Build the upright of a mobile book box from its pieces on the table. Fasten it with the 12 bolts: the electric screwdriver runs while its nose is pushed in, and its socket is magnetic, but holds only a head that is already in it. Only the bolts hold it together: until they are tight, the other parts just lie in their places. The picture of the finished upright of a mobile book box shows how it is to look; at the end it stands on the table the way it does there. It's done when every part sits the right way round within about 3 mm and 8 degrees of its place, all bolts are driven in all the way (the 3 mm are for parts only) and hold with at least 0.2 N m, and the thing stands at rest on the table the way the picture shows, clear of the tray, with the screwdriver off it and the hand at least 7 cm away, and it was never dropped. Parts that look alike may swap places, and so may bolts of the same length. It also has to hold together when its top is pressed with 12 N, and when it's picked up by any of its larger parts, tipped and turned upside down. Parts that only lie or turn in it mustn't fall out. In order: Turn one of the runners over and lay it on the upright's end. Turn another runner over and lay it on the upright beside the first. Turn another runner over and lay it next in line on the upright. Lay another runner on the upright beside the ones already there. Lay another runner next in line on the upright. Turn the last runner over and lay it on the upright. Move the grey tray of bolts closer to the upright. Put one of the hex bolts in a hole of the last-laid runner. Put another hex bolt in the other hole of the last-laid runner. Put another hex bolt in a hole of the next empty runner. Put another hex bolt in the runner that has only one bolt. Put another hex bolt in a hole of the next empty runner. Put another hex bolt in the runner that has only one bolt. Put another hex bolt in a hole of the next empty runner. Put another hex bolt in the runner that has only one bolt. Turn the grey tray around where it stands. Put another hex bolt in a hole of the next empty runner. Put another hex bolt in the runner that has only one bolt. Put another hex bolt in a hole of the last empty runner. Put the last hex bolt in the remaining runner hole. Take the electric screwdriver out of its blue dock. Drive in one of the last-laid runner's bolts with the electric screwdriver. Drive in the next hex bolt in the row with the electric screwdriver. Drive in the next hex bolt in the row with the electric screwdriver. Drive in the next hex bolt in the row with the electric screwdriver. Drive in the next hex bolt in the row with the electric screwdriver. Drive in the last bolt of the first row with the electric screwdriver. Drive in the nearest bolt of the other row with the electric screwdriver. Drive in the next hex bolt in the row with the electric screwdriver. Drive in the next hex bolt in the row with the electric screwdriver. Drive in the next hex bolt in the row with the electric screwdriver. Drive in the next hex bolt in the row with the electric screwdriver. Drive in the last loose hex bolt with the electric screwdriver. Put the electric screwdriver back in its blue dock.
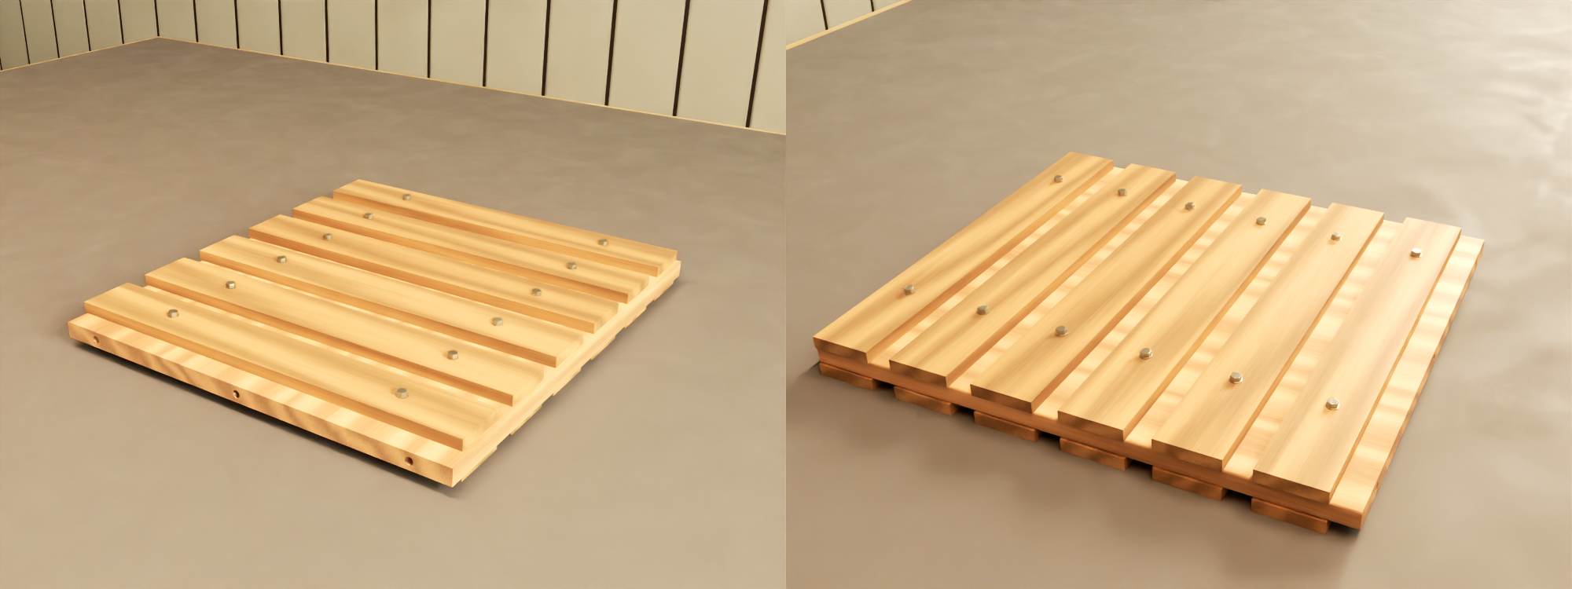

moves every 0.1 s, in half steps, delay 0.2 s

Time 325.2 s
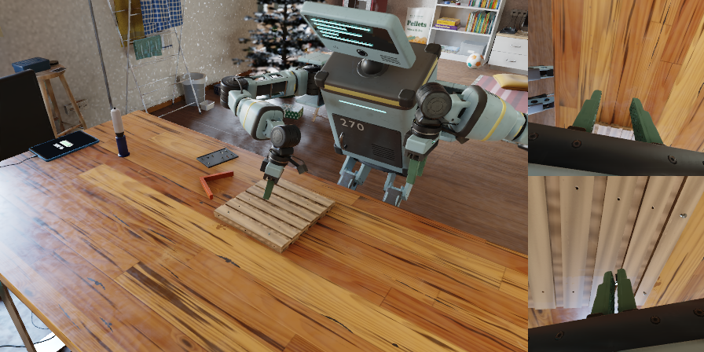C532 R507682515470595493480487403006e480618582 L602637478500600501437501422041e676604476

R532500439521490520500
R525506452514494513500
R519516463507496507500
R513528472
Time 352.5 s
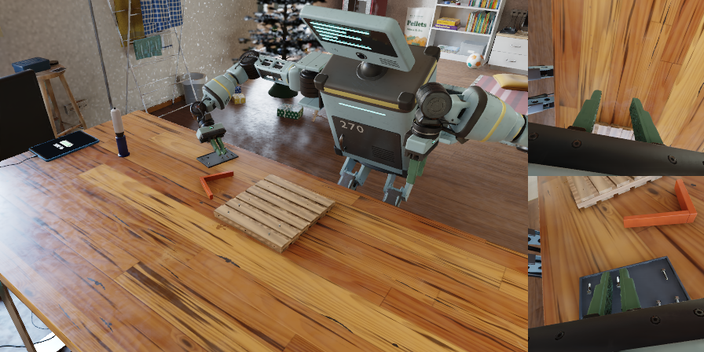C532 R460695613549557434420500440012e488623686 L602637478500600501437500422041e676605475

R500512500
R500510500
hold
hold
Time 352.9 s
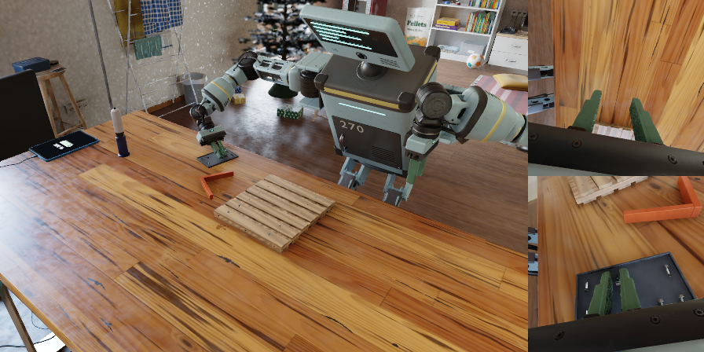C532 R460698614549557434420500440012e487623685 L602637478500600501437500422041e676605475

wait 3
R498502500502500502488
hold
R500502500500500500500
hold
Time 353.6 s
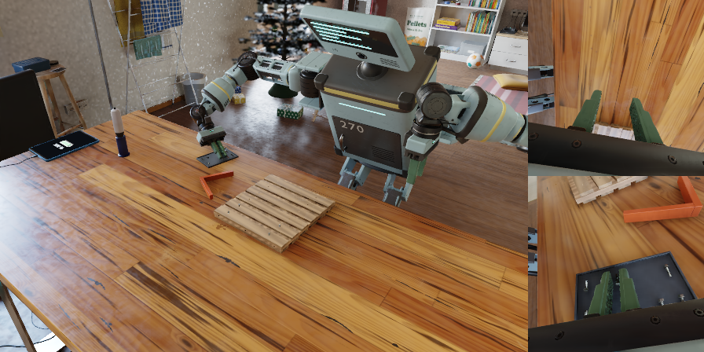C532 R460698613549557435420500440006e487623685 L602637478500600501437500422041e676605475

hold
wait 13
R500500500
R500482500
R500458498
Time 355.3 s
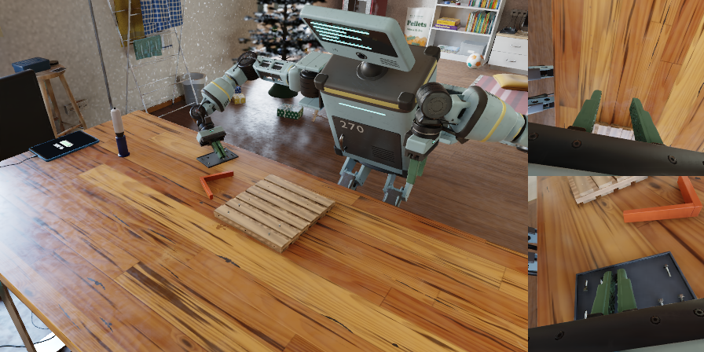C532 R460698613549557434420500440006e487623685 L602637478500600501437500422041e676605475

R511440484
R522436468502498502500e522496522
R526456458503496515500
R525482454505496525500
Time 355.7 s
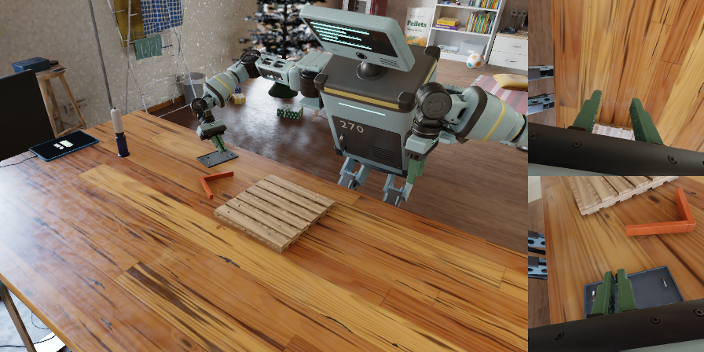C532 R463686610549558435420499439006e491622689 L602637478500600501437500422041e676606475

R533496441508494532500
R544500427510492534500
R548500419510492532500
R546498419510492532500
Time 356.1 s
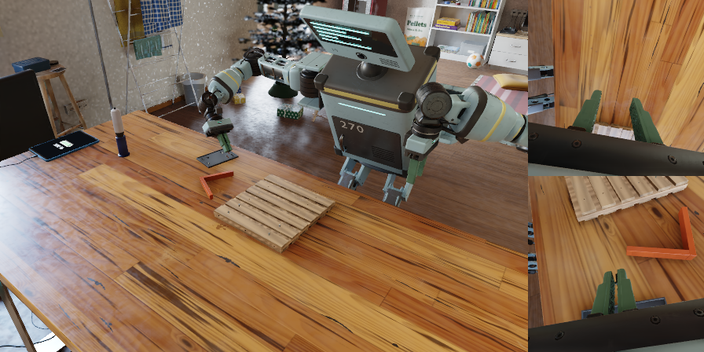C532 R470684597537572441425486435006e492620689 L602637478500600501437500422041e675606475

R548498417512490533500
R548498419513490531500
R548498419513490531500
R547500421514490531500e441516414
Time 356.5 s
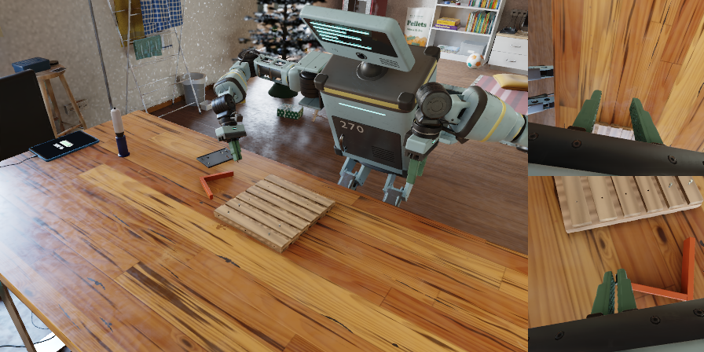C532 R482684577521585452436474427006e484621681 L602637478500600501437500422041e675606475

R548500419517490530500
R548498419517488530500e440514373
R547500421517488530500
R543494421517488530500
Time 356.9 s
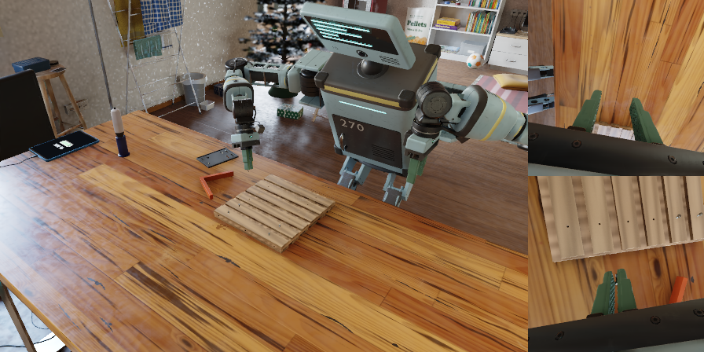C532 R491684562507592462448471420006e471625658 L602637478500600501437501422041e676605475

R545496421520488526500
R548498419521486526500
R550498420521486526500
R548496419520486524500
